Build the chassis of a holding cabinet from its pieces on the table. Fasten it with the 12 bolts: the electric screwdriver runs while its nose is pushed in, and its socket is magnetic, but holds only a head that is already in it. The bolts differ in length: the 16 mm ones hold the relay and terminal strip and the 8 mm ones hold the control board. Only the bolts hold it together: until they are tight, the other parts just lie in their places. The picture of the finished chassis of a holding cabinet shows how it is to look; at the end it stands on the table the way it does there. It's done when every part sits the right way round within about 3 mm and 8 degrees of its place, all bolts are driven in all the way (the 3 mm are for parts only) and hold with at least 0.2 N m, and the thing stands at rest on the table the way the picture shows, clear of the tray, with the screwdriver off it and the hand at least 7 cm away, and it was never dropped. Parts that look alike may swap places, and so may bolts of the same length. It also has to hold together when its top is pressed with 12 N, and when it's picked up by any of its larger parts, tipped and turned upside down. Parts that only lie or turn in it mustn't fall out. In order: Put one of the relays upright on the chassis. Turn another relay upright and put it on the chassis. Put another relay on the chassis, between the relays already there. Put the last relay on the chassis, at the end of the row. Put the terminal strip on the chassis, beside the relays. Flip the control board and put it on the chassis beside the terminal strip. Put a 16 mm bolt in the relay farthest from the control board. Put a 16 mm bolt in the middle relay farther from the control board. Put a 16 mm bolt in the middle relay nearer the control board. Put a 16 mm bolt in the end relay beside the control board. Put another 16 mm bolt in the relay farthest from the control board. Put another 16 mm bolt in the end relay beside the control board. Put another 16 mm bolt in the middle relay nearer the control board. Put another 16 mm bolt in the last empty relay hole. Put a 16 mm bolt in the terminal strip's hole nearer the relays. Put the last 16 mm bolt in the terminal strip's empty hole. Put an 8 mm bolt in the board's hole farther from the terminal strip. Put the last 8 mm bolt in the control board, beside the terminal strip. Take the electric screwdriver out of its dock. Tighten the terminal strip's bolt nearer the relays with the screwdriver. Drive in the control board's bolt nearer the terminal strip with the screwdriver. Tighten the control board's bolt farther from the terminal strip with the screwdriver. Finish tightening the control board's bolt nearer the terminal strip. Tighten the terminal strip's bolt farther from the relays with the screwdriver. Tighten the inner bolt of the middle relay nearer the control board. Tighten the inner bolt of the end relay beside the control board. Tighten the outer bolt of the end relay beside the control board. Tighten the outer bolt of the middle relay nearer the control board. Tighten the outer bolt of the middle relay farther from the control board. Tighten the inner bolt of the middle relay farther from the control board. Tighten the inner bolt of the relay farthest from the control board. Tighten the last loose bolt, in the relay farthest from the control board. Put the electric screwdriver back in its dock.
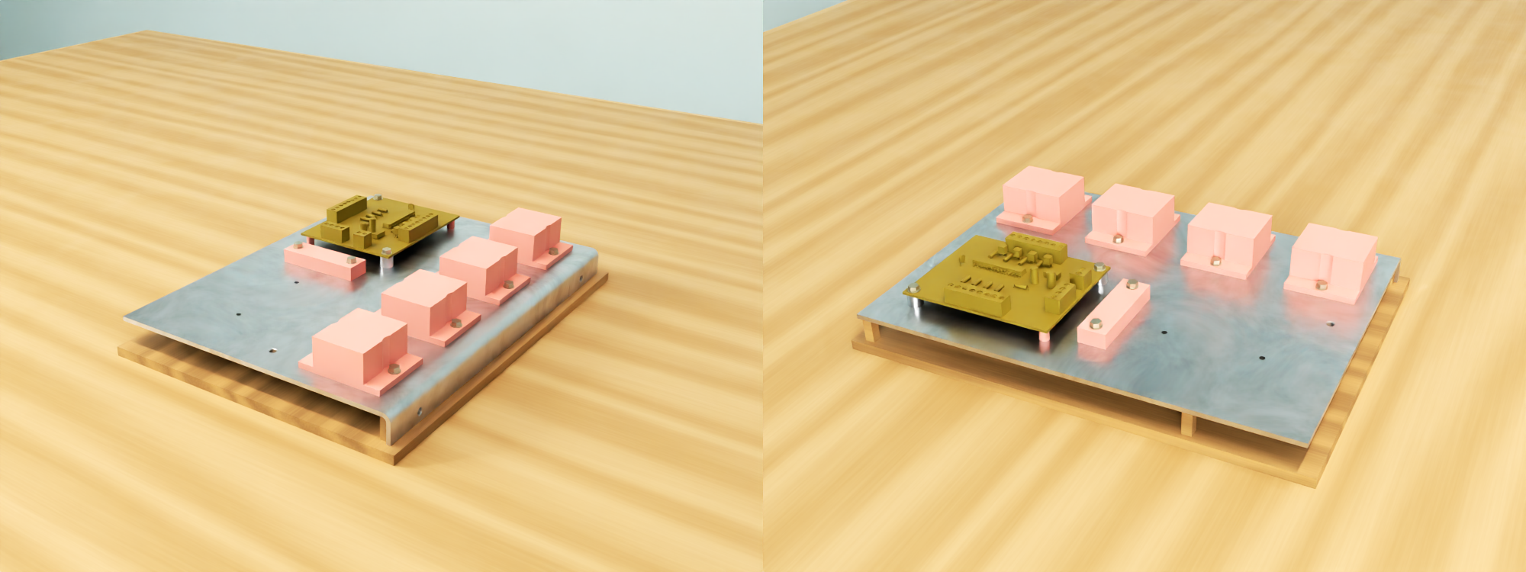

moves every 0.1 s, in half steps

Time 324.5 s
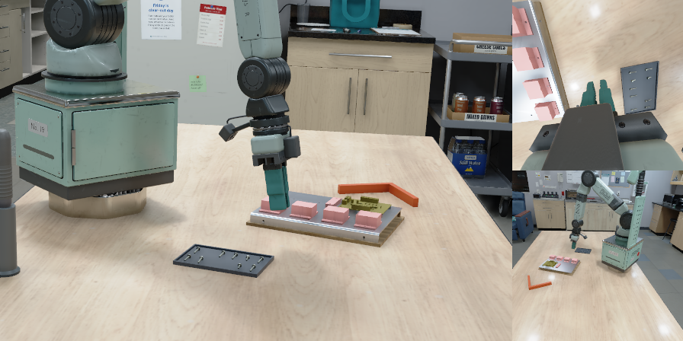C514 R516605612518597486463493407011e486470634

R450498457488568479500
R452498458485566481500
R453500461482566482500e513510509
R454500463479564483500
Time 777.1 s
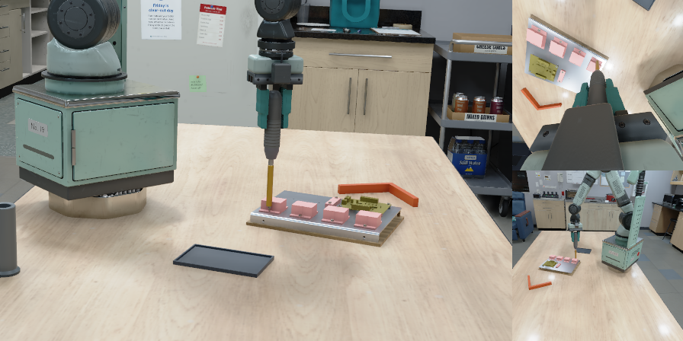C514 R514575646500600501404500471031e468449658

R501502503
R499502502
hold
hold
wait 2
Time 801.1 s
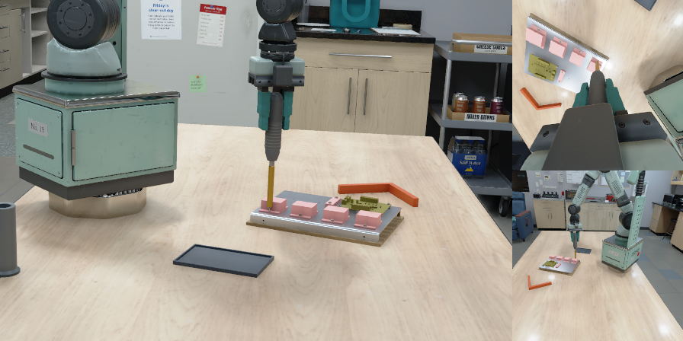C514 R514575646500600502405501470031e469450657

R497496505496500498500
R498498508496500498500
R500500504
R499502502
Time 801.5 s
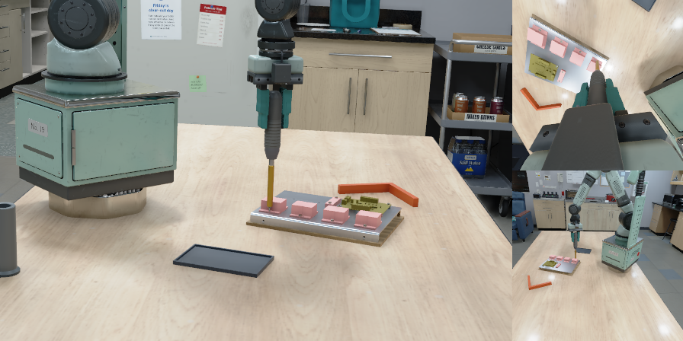C514 R513575647501600500405501470031e468449659

R500502500
hold
hold
hold
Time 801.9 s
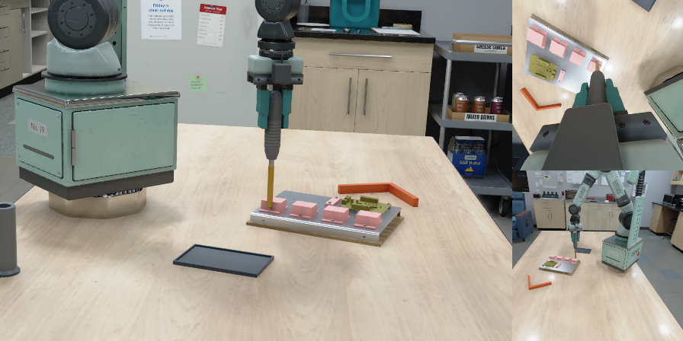C514 R513575647501600500405501470031e468449659

hold
R500506500
hold
R499506502
R499506502
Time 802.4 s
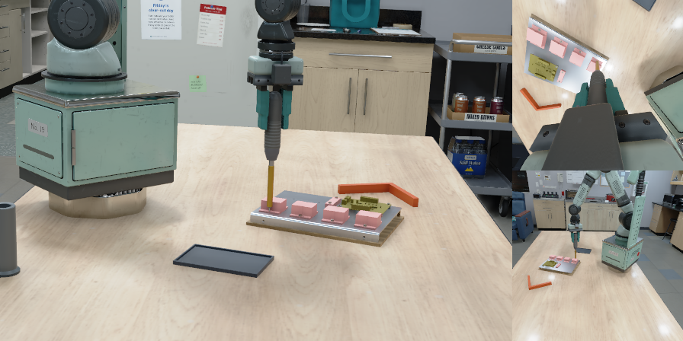C514 R513576647501600500405501470031e469449659

hold
R500506500
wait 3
R499506502
hold
hold
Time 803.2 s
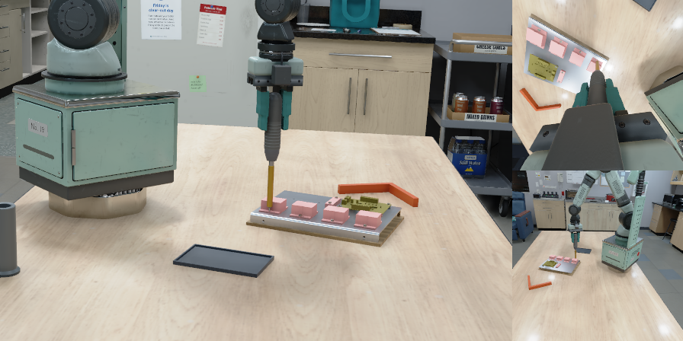C514 R513576647501600500405501470031e469450659

hold
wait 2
R500502500
R500494500
R498492499
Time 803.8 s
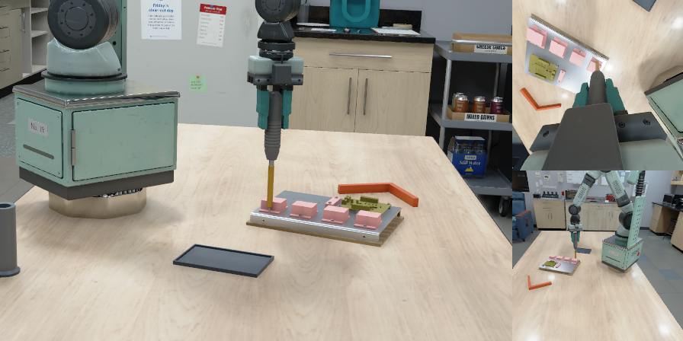C514 R513575647501600500405501470031e468449659

R498498495504500502500
R501500494
R501502498
R500504500
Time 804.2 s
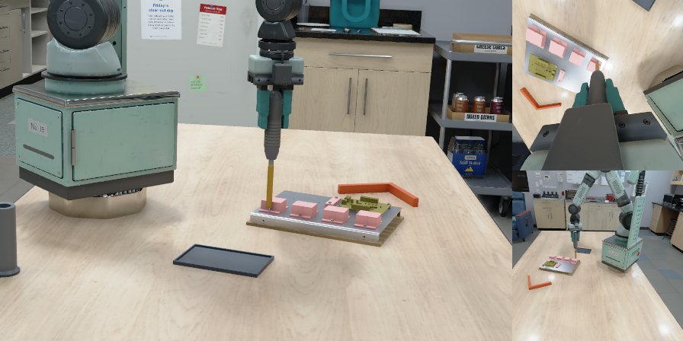C514 R513575646500600502404500470031e468449657

hold
R502502501499500502500
hold
hold
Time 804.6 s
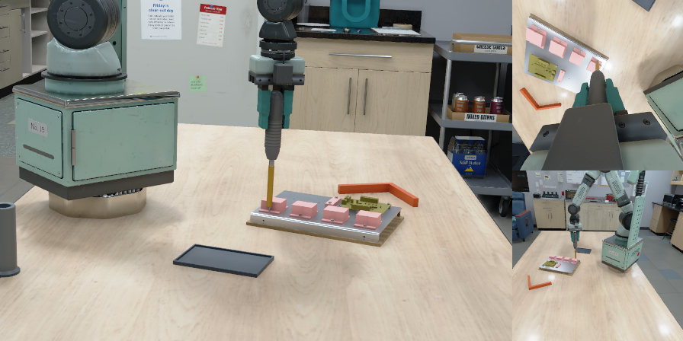C514 R514575646500600501405500470031e469450658

R498504499
R498506499
hold
R497506501
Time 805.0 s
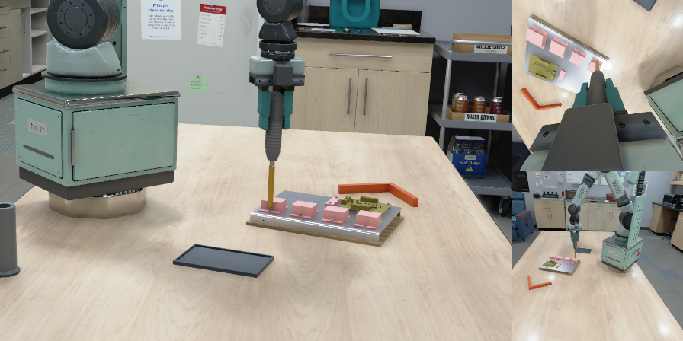C514 R514576646500600501404500470031e469450657

hold
R498506499
R496506498
hold
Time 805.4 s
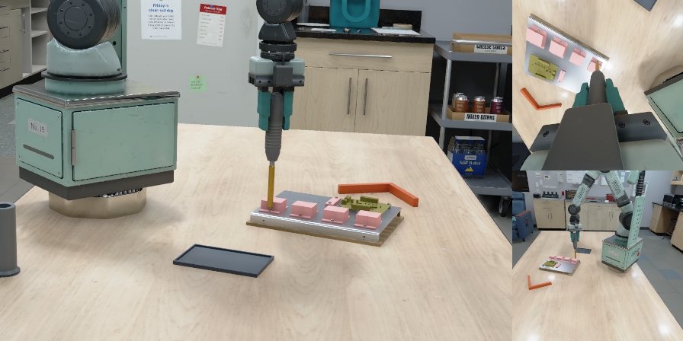C514 R514576646500600502404501470031e469450657

R497506501
hold
hold
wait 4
R498502499
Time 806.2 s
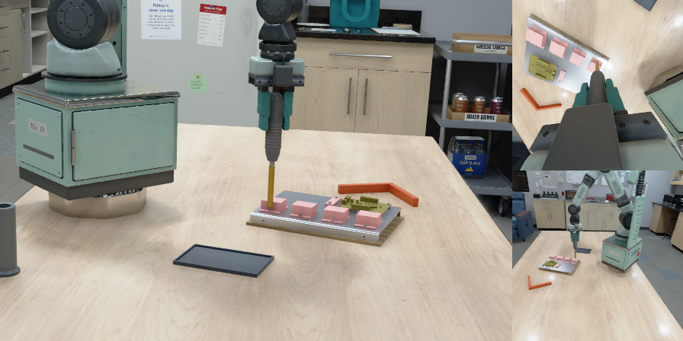C514 R514576646500600501404500470031e469450657

R498480499
R498456499
R500462500
hold
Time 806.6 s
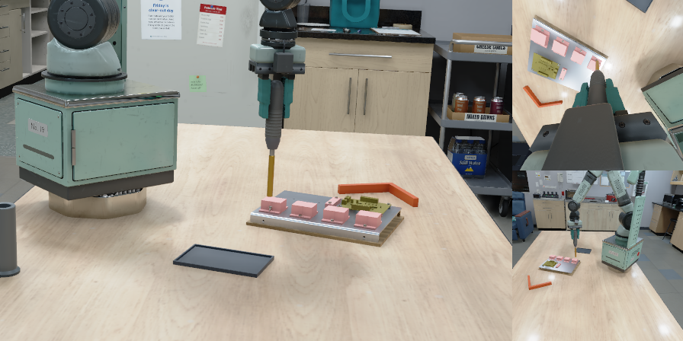C514 R514570646499600501404500470031e465447658

hold
R500498500
hold
R501496498
R503494495
R501494494499500497500
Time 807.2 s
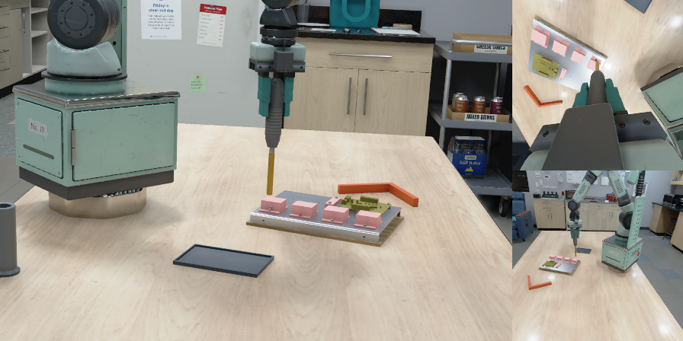C514 R514569646499600501404500470031e464447658

hold
hold
hold
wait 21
R499506502
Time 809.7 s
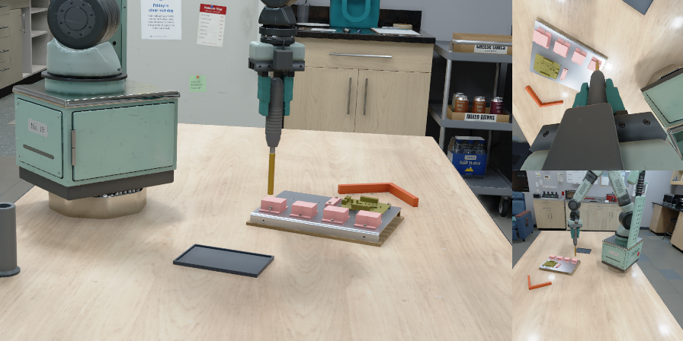C514 R514569645500600501405501470031e464447658

R501516503502500501500
R501520503
R502518501
R501514503
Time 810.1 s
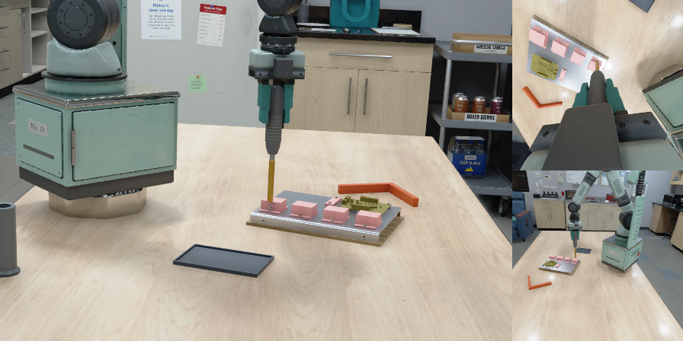C514 R514573646500600502405500470031e467449657

R501510503
R501508503
R500506500
R498502499
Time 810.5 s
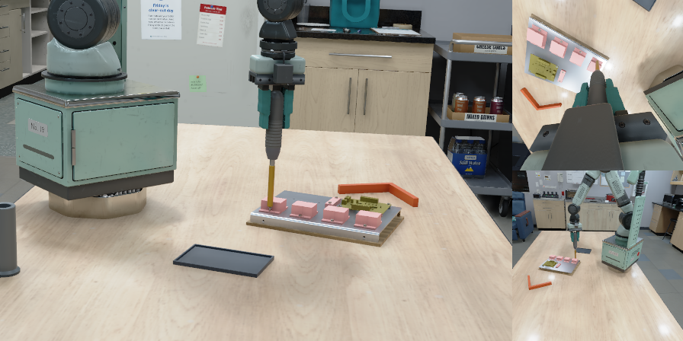C514 R514575646500600501405500470031e469450658

R496500496
hold
R502500501499500502500
hold
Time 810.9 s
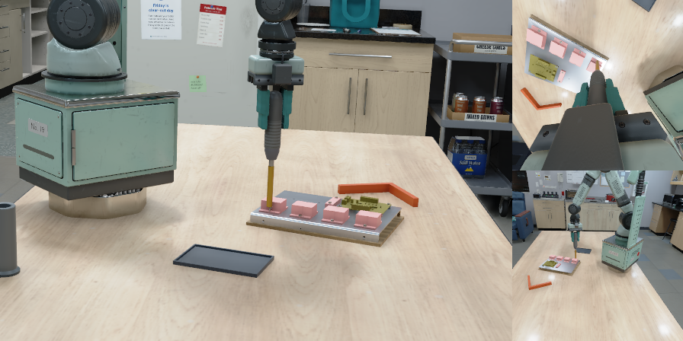C514 R514575646500600502404500470031e469450657

hold
R500500500
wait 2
R500502500
R500506500
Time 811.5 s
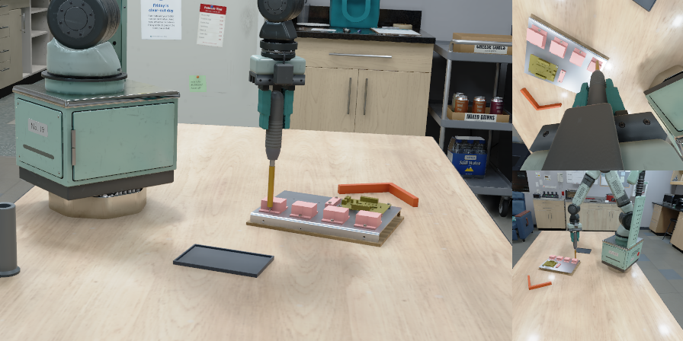C514 R514575646500600502405500470031e469450657

hold
R500506500
R500506500
hold
R498506499
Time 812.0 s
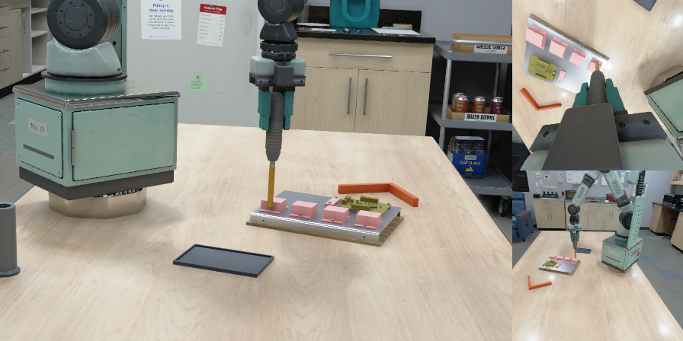C514 R514576646499600502404500470031e469450657

hold
hold
hold
hold
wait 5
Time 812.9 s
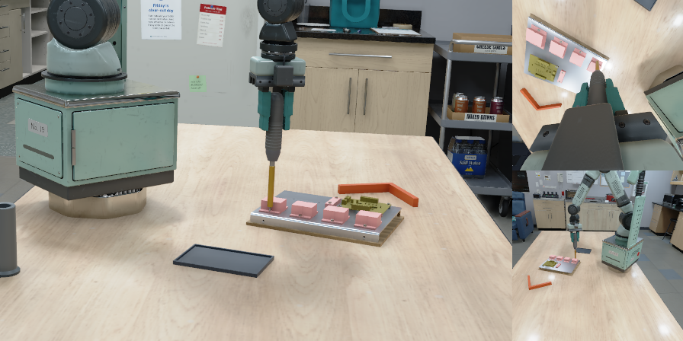C514 R514576646500600502404500470031e469450657

R500498500
R500494500
R498496504498500499500
hold
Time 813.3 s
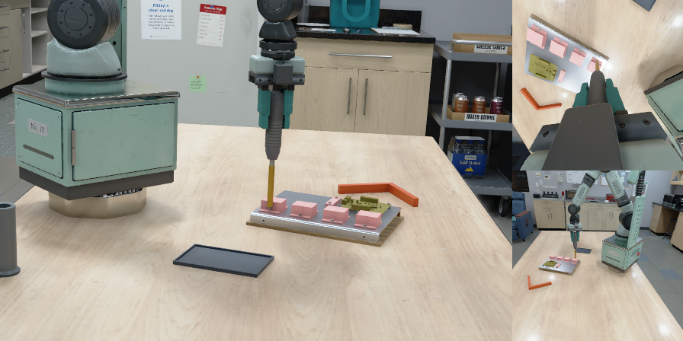C514 R514575647500600501404500470031e469450658

R499500502
R500504500
hold
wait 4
R499504502
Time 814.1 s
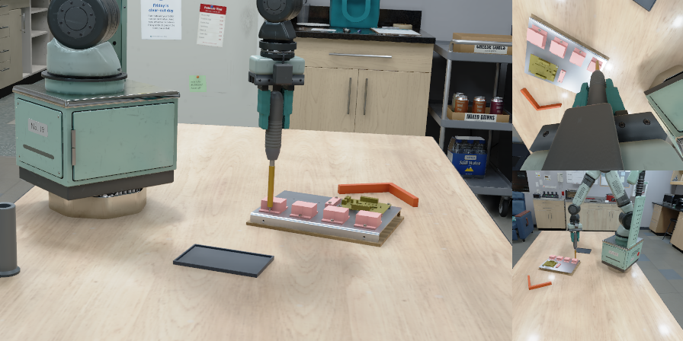C514 R514575647500600501404500470031e469450658

R499506502
R500508500
R499506502500500500500
hold
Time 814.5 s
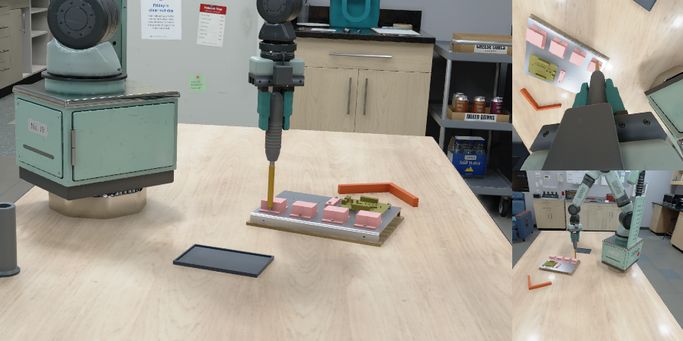C514 R514576647500600501404500471031e469450658

R499506502
hold
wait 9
R499498502
R499492502
